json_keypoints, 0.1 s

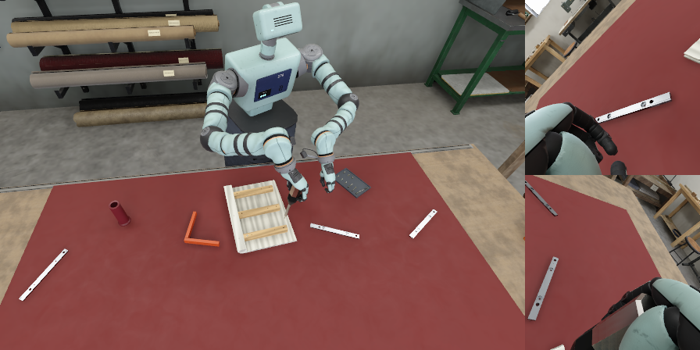R 655 -270 253, -16 5 -99, 96 22 -14, 27, tips 12 19 104, 17 58 105, 4 58 105. L 612 -70 95, 0 0 -100, -98 21 0, 3, tips 14 -28 90, 15 -51 92, 6 -37 62. Base. Camera 1072 -676 981, -55 37 -75, 54 84 1
{"right": {"points": [674.1, -276.5, 371.4, 632.4, -275.3, 256.5, 677.6, -264.9, 249.7], "thumb": [12.3, 18.6, 104.2], "index": [17.3, 57.6, 105.3], "middle": [3.5, 58.5, 105.3]}, "left": {"points": [611.4, -70.0, 215.1, 600.6, -67.2, 95.1, 623.1, -71.9, 95.2], "thumb": [14.4, -28.2, 90.5], "index": [15.3, -50.6, 92.1], "middle": [5.6, -37.0, 61.8]}, "base": [0.0, 0.0, 0.000]}

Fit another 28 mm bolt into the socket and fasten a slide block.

{"right": {"points": [663.9, -285.0, 375.1, 636.8, -283.9, 257.1, 666.6, -272.7, 254.7], "thumb": [13.9, 38.6, 99.0], "index": [16.7, 42.4, 100.3], "middle": [4.4, 50.5, 103.2]}, "left": {"points": [611.3, -69.8, 215.2, 600.6, -67.0, 95.1, 622.7, -71.6, 95.2], "thumb": [14.5, -28.4, 90.0], "index": [15.3, -50.5, 92.1], "middle": [5.6, -36.5, 61.3]}}
